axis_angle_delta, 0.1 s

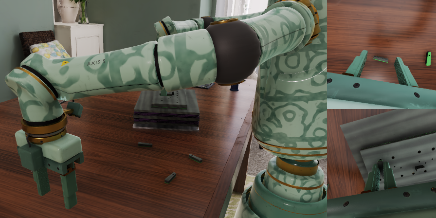R 466 25 117, 0 0 -100, 33 -94 0, 10. L 437 617 68, -1 -8 -100, -99 16 0, 60. Base. Camera 97 986 391, 34 -89 -31, -93 -37 4

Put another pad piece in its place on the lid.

right position: 0.0 0.0 0.0; gripper: 0.0
left position: 0.1 2.3 -0.4; rotation: 0.99 -0.03 -0.13 3.4
